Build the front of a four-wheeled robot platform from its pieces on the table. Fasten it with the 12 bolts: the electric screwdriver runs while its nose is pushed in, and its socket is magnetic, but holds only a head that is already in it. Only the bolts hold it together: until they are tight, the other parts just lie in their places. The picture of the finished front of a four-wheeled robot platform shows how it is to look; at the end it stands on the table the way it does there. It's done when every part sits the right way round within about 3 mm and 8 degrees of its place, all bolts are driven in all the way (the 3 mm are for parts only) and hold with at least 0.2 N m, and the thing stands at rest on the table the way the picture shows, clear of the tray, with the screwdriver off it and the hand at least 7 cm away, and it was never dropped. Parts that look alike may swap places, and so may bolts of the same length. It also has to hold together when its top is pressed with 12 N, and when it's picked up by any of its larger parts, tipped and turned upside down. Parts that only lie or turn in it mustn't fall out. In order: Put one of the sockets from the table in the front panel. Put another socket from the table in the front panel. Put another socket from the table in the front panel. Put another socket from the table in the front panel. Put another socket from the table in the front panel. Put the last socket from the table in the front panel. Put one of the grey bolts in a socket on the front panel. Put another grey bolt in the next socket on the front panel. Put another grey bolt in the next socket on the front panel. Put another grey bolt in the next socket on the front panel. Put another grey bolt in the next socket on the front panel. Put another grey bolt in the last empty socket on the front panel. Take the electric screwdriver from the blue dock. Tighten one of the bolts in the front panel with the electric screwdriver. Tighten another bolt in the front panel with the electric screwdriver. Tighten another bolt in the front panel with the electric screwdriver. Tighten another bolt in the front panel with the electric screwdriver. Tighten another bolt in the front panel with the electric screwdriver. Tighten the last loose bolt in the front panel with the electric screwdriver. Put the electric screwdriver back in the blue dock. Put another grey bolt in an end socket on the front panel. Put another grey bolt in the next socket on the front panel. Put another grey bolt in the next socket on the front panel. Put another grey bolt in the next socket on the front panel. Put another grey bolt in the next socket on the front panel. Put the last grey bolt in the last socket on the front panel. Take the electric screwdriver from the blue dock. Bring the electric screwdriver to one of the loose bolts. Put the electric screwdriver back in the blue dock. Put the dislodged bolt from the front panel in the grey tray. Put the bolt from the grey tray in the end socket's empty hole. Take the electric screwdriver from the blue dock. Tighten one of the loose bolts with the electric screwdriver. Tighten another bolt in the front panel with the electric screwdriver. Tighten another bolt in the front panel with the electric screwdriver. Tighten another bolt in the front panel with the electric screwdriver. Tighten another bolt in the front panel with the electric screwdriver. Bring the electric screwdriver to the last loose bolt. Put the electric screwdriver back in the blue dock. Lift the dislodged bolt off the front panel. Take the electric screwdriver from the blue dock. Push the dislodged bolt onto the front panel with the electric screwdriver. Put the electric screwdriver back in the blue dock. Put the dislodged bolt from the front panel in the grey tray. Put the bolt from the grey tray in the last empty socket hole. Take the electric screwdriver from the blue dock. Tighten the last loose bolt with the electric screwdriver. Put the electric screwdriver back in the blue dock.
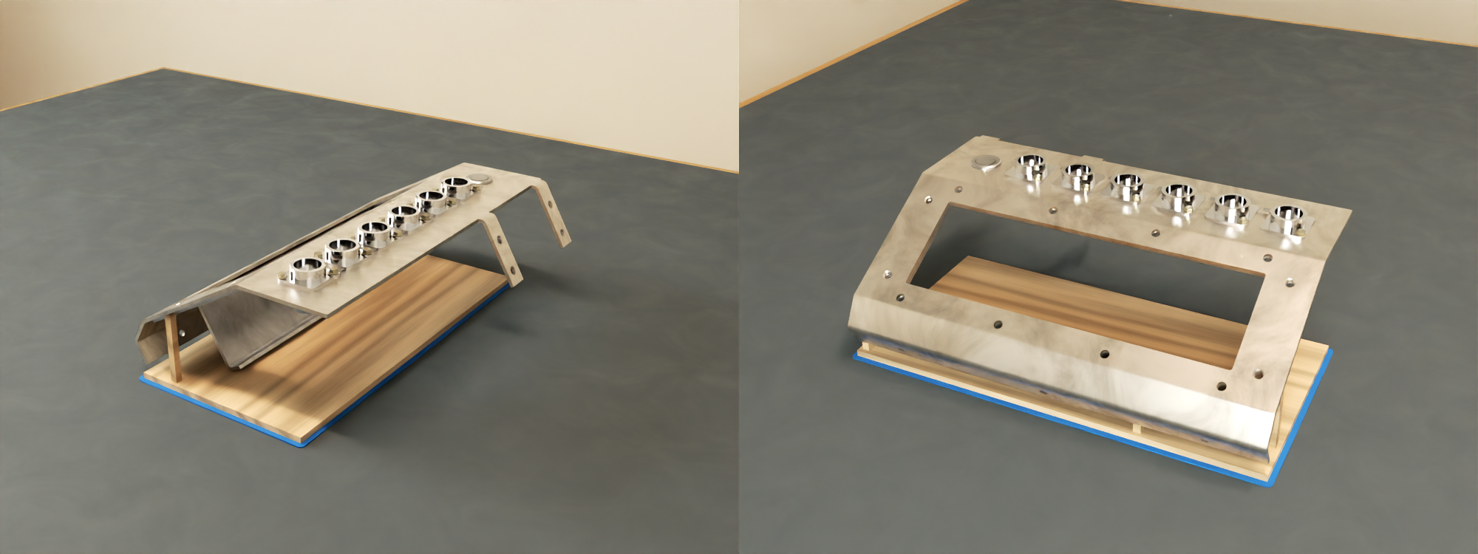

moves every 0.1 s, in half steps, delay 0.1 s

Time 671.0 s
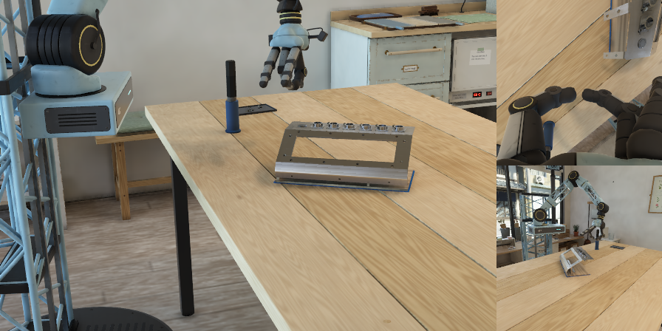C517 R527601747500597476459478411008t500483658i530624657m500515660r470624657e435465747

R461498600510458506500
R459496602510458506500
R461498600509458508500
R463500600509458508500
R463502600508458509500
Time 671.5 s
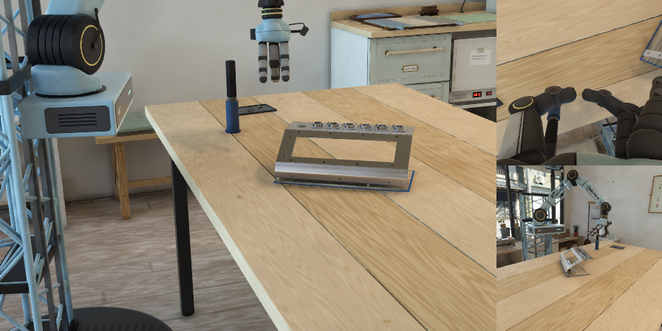C517 R517600775502599484498484401008t500483658i530624657m500515660r470624657e431463746

R463502597508460509500
R464508595508460509500
R466518597507462511500
R466526597505464509500
R466534597505466509500
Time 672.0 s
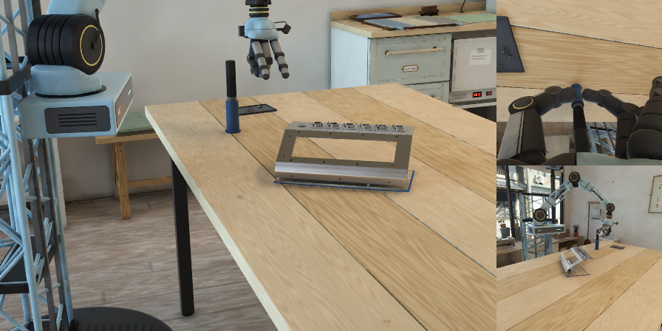C517 R507602801498599490536491407008t500483658i530624657m500515660r470624657e432468751

R467542592505468509500
R469550586504470508500
R470554582502474507500
R470554582502478507500
R473554582502484504500
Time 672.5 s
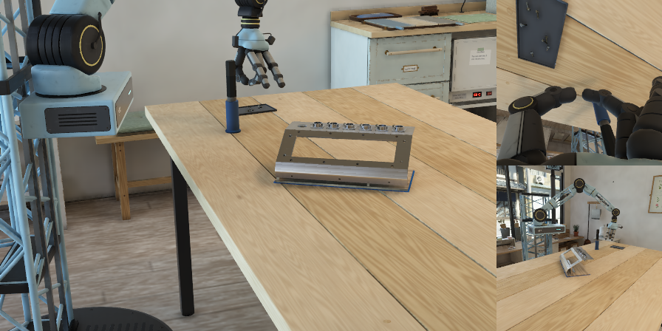C517 R498614826493599490562496422008t500483658i530624657m500515660r470624657e436482762

R470554582
R469554581
R470556574
R477552559
R486542538
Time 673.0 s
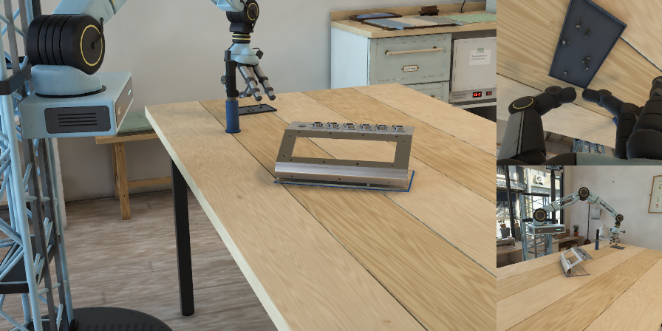C517 R490629847492599489568498427008t500483658i530624657m500515660r470624657e437501774

R493526518
R499512504
R500500500503500500500
R501498498
hold
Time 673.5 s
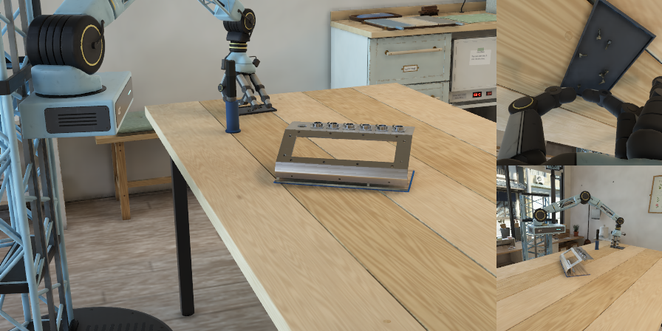C517 R488635853492599490568498426008t500483658i530624657m500515660r470624657e437508777

hold
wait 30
R500500500t500501500m500499500
R500508500i500498502m500498499r500498501
R498518499i500495504r500495504
R498520499t500501499i500493506m500498499r500493506
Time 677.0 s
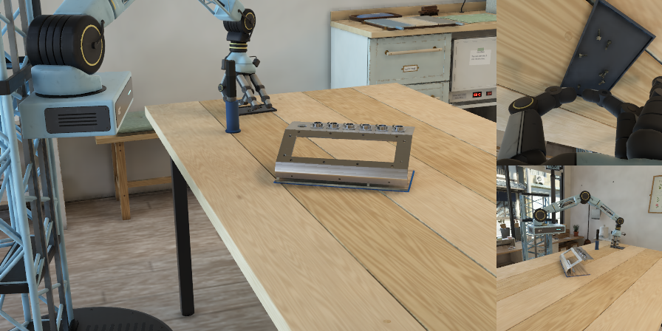C517 R488636853492599491568499426007t500483658i530624657m500514660r470624658e437508777

R500516500t500501500i500502498m500500501r500503498
R500510500
R500506500
R500502500
hold
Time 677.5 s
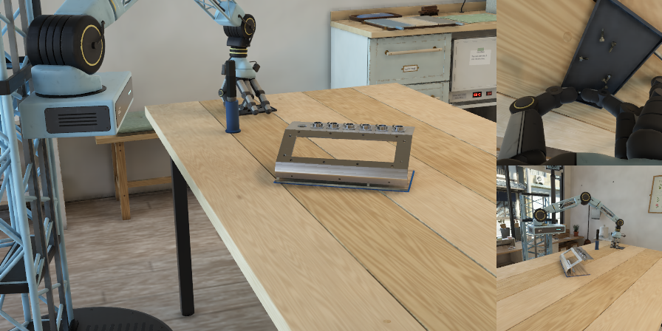C517 R488640853492599491568499426006t500484658i530624657m500514660r470625657e437510778

R501500498
hold
R500500500
hold
R500500500
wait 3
Rt500502500m500497500
Rt500504500m500495500
Rt500504500m500495500
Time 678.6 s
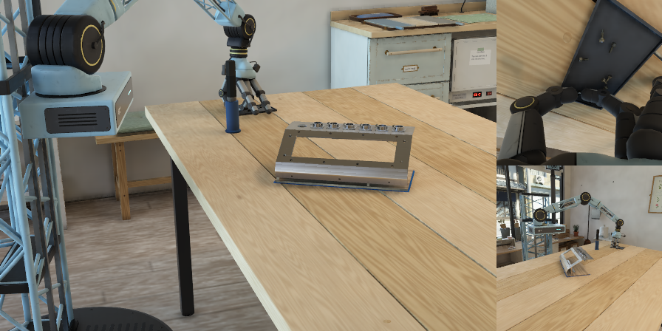C517 R488640853492599491568499426003t500485658i530624657m500512660r470625657e437510778

Rt500504500m500495500
Rt500500499i500499501m500498499r500499501
Ri500495504m500498498r500497503
Ri500494505r500496504
Ri500494505r500496504
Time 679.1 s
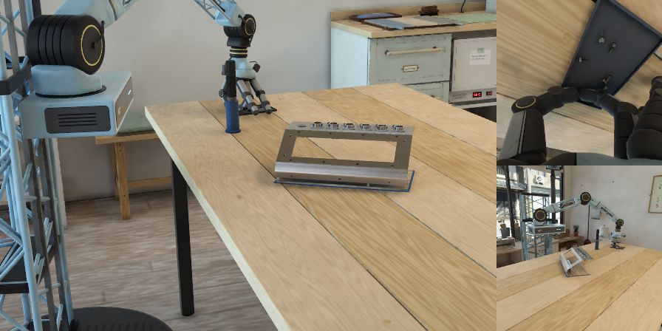C517 R488640853492599491568499426000t500487657i530622659m500509660r470623658e437510778

Ri500495504r500496503
Rt500501500i500495504
Rm500499500r500499501
Rr500496503
hold
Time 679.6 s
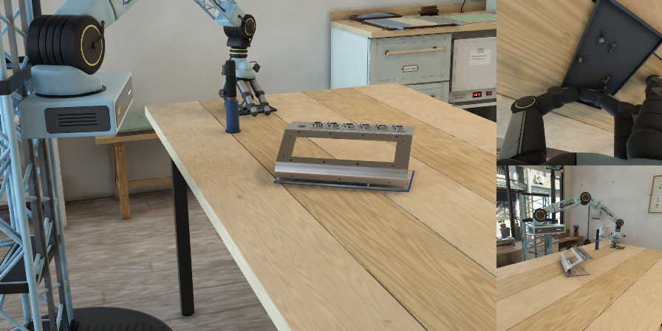C517 R488640853492599491568498426000t500487657i530617663m500509660r470619662e437510778

Rr500499501
R500498500501502498500r500499501
R500492500505508494500e477482499
R497486500510518482500r500501499
R493482496513532466500m500498499e421446501
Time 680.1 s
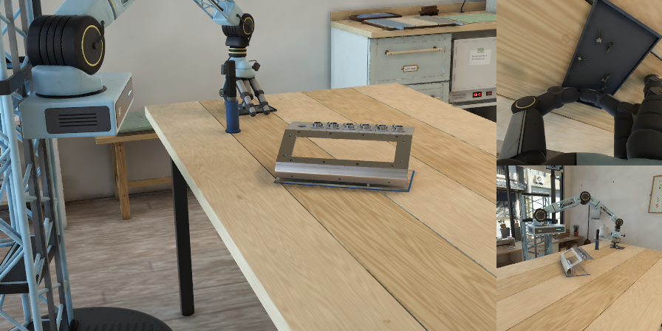C517 R488639853496600493564498423000t500487657i530615665m500510660r470615665e435509778

R490484497515540458500r500502498e405446504
R488492495512538458500r500499500
R490500497507530467500r500498502
R491506498503516481500r500497502
R497506497
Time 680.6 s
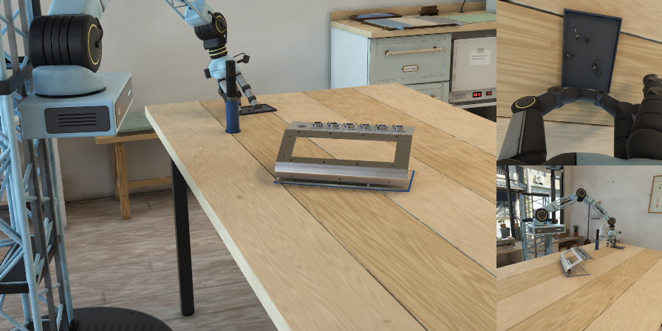C517 R486637853526597500536490407000t500487658i530615665m500509660r470616664e412500780

R500506497498500496500r500500499
Rr500500499
hold
Rr500500501
hold
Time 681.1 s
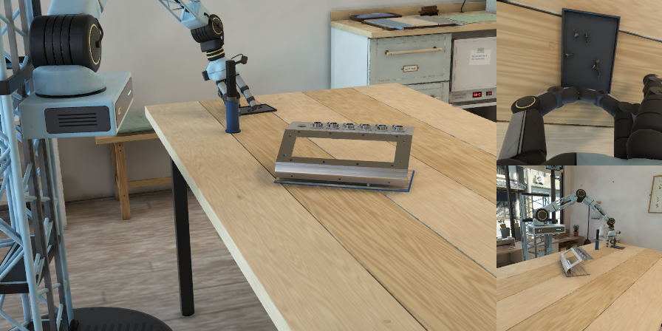C517 R486638853528596499536489407000t500487658i530615665m500509660r470614665e408502781

hold
Rr500499500
Rr500502499
Rt500502499i500499501r500501499
R498502496i500498502r500498501
R497504495i500497502r500497502
Rr500497502
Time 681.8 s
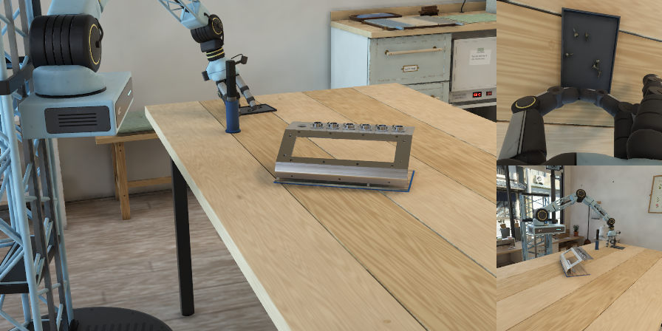C517 R486638852528596499536489407000t500487657i530614666m500509660r470615665e408501781

R496500499i500499500r500498502
R496500499i500499500
R497500497r500498501
R498500496i500499501r500501499
R498498496r500501499
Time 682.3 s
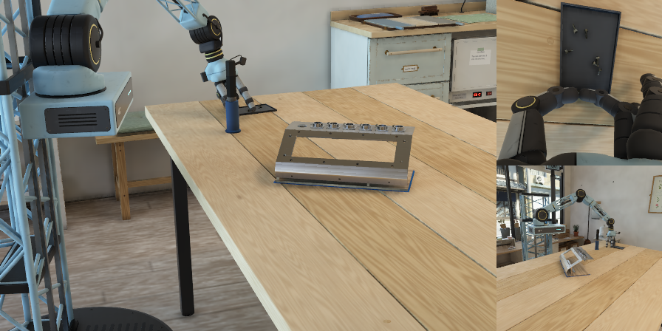C517 R485639852528596499536489407000t500487657i530611667m500509660r470611668e407501781

R497498497r500499500
R497498497r500499501
R497498497
R498498496
R497498495
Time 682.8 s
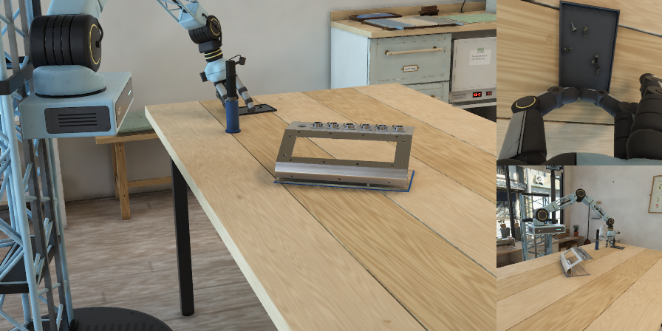C517 R485639851528596499536489407000t500487658i530610668m500509660r470611668e407501781

Rr500501499
R497498497
R498498499
Rr500499500
R498496499
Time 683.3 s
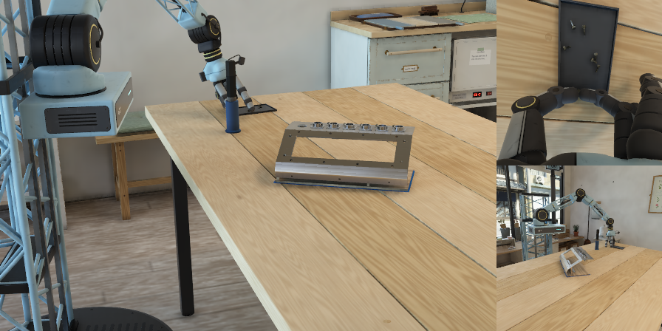C517 R484638851528596499536489407000t500487657i530610668m500509660r470612667e406500781

hold
R500496500
R502494501m500497499
R502492501
R503486500
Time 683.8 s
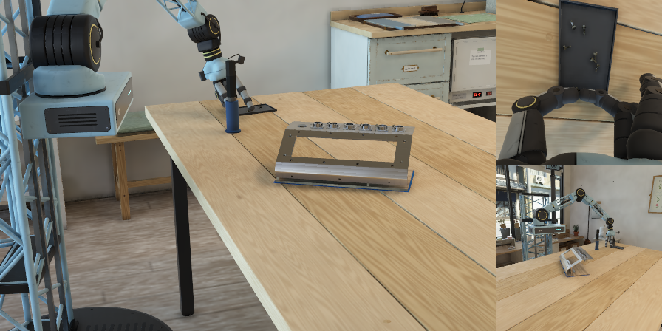C517 R484637851528596499536489407000t500488657i530610668m500509660r470610668e406499780

R506484502
R513486506
R519492508
R516496508
R508496506
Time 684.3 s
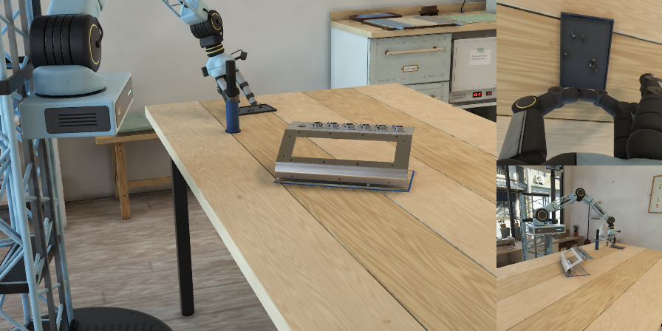C517 R486634852528596499536489407000t500488657i530610668m500509660r470610668e408499780

hold
hold
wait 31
Rt500501500
hold
hold
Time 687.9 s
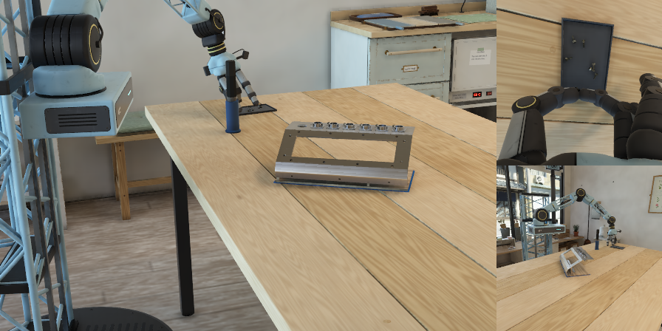C517 R487634853528596499536489407000t500488657i530610668m500509660r470610668e409499780

hold
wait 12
R501490498
R501468498
R501442498
R500416497
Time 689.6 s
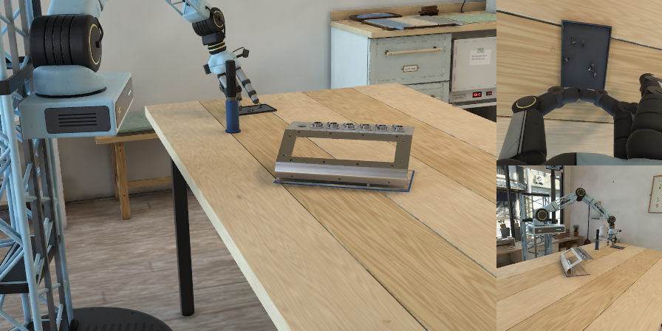C517 R488631853528596499536489407000t500487657i530610668m500509660r470610668e408498779

R500398497500502500500
R500392497499506502500
R501394498499512502500
R506394499497514500500
R506396492494514501500
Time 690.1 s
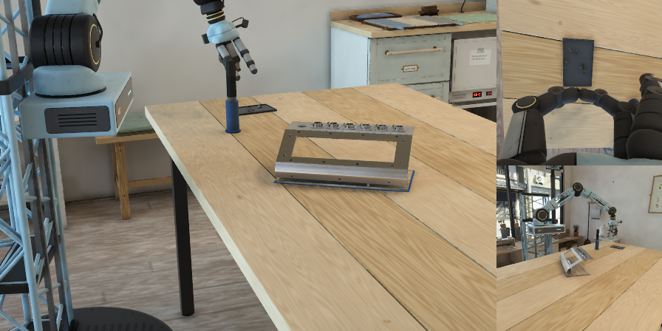C517 R488605852528596498531489406000t500487657i530610668m500509660r470610668e406485772

R511404475494516501500
R516422453496518502500
R523446426496520502500
R529470409496520502500
R531488401494522501500
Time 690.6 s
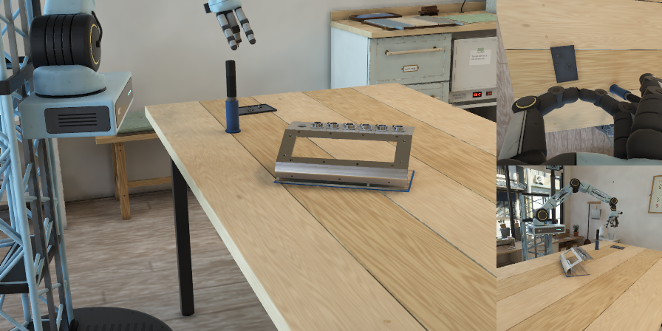C517 R491582842527596491516486402000t500487657i530610668m500509660r470610668e404475764

R531496398494522501500
R531500398494522501500
R532500396496524502500
R532502399495524503500
R532502399495524503500
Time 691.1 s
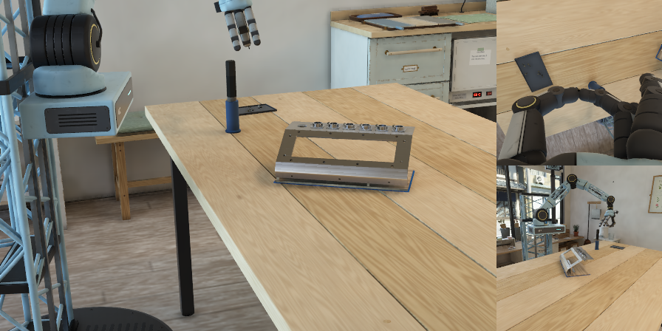C517 R500581815523596483496483401000t500487657i530610668m500509660r470610668e406466756

R531502398493526502500
R531498398495526503500
R532496399495524503500
R533496398495524503500
R531496398496524502500
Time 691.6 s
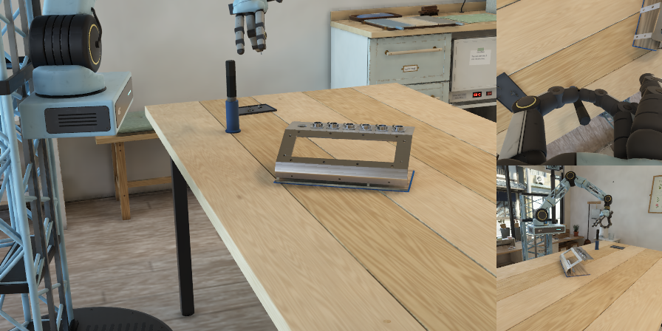C517 R509581787515596475474479406000t500487657i530610668m500509660r470610668e410461750

R531498398496524502500
R533498395495524503500
R536498397496522505500
R533500398497522503500
R533502398497520503500
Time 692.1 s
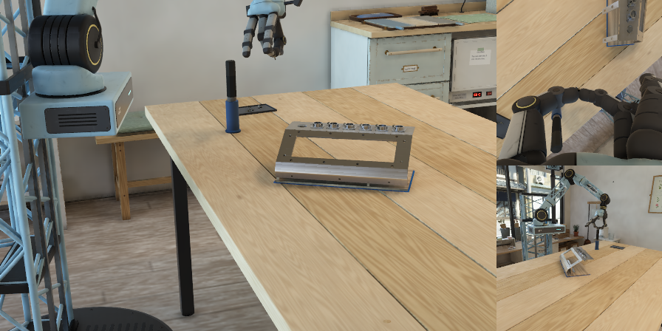C517 R517580760506595469455475414000t500487657i530610668m500508660r470610668e418458745

R532502399497518503500
R533500398496518502500
R533496395496518502500
R533498398497516503500
R533500398499514502500
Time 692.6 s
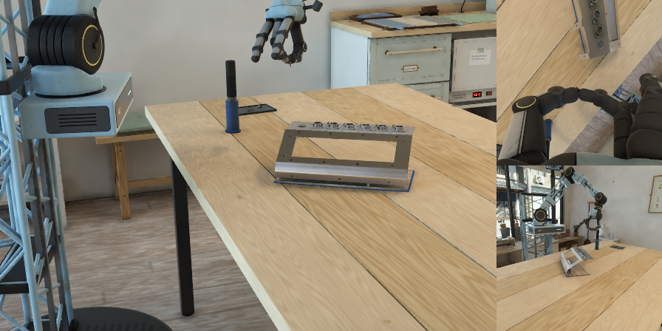C517 R526581732498594467441472424000t500487657i530610668m500508660r470610668e428458740

R531504398499512502500
R528514401
R526536412500504500500
R520562436
R515582460498500499500
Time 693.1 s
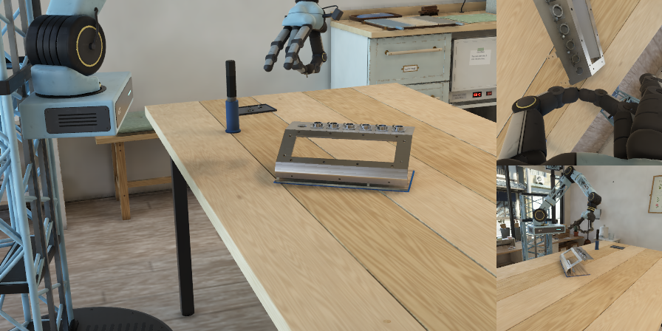C517 R534584705494594467435471430000t500487657i530610668m500508660r470610668e440459735

R508590484
R504582498
R502562501
R500538503
R499516502
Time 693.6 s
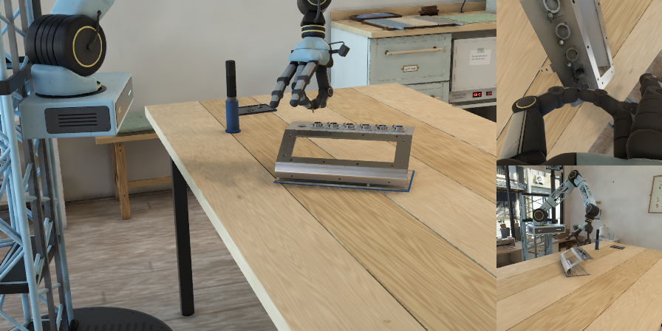C517 R537605700493594466435470430000t500487657i530610668m500508660r470610668e451469740

hold
hold
hold
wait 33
R500500497
R501504493
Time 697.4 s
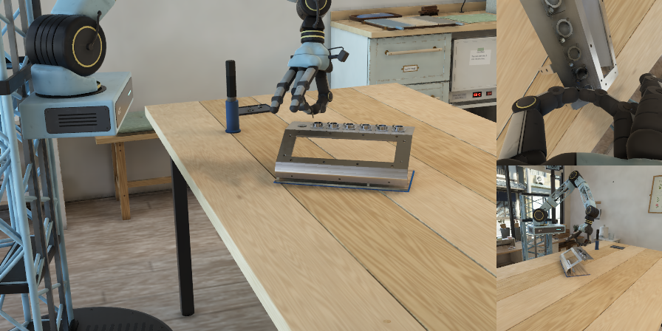C517 R537607700494594467435471430000t500487657i530610668m500508660r470610668e452470740

R500508487
R500510487
R499510492
R498510496
R500508497
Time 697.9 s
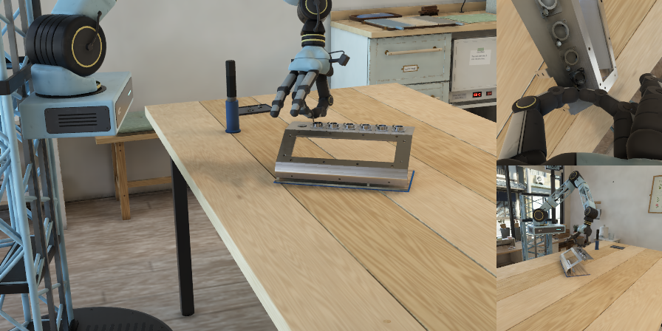C517 R537610698494594467435471430000t500487657i530610668m500508660r470610668e454470740

hold
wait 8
R500500500
R500502500
R500504500
R500504500
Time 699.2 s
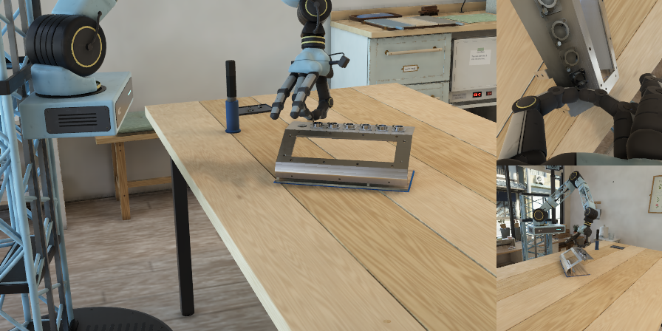C517 R537611698494594467435471430000t500487657i530610668m500508660r470610668e454471740

R500502500
R500502500
R501502498
R501502498
hold
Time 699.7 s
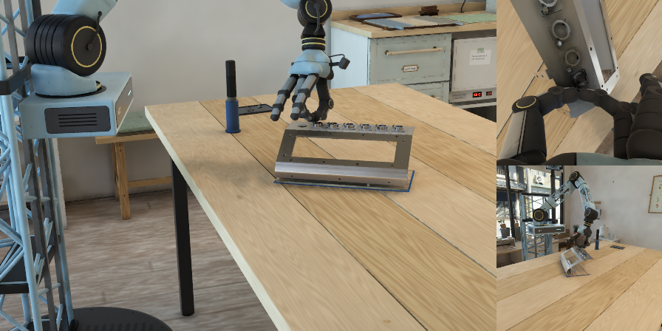C517 R537612698494594467435471430000t500487657i530610668m500508660r470610668e455471740

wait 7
R500502500
R500504500
hold
Ri500504497m500499499r500504498
Rt500500501i500509494m500501500r500509494
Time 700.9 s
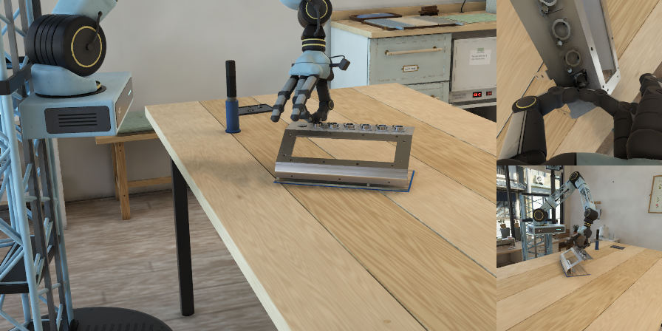C517 R537612698494594467435471430000t500487657i530610668m500508660r470610668e455472741

Rt500498500i500511492m500503500r500511492
Rt500496500i500509493m500505500r500509493
Rt500497500i500505495m500504500r500506495
Ri500503497r500503497
Ri500504496r500501499
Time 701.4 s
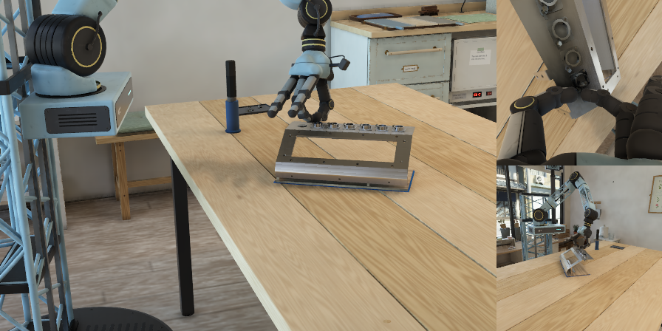C517 R537612698494594467435471430005t500485658i530621661m500513660r470623658e455472741

R500498500r500503497
R501496498
R501492498
R500488500t500498500m500502500
R498484499
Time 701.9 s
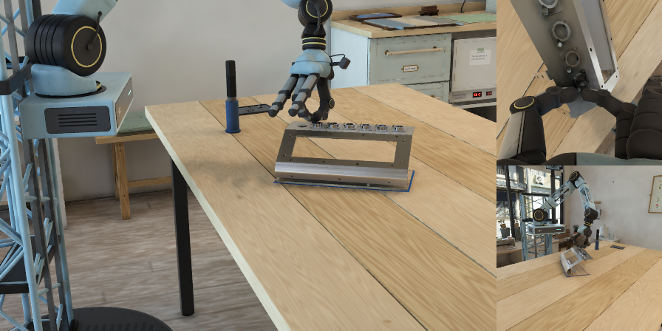C517 R537611698494594467435471430006t500484658i530621660m500513660r470622659e455471740

R498484499
hold
hold
hold
hold
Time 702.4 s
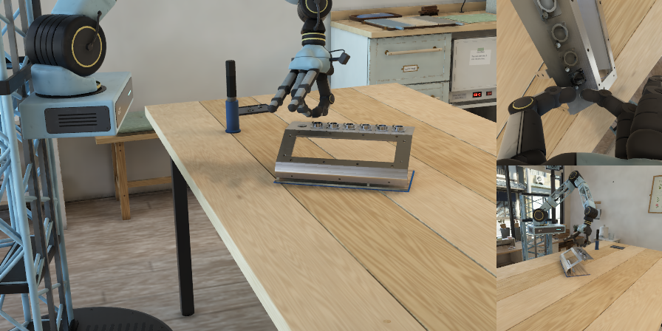C517 R537609698494594467435471430009t500483658i530621660m500515660r470622659e453470740

hold
hold
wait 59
R499492504t500497500m500502500
R497472510t500494500m500506500
R489452519500488500500t500491500m500509500
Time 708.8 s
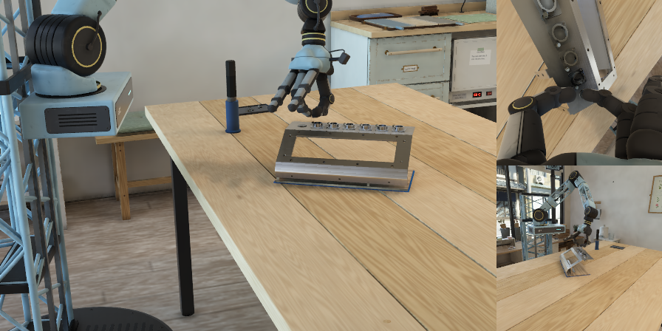C517 R537608698494594467435471430010t500482658i530621660m500516660r470622659e453470740

R480440530503458500500t500489501m500511500
R475438536506432499500t500488501m500512500
R476444538507418501500t500489501m500510500
R478452536506416502500
R479456535505416504500
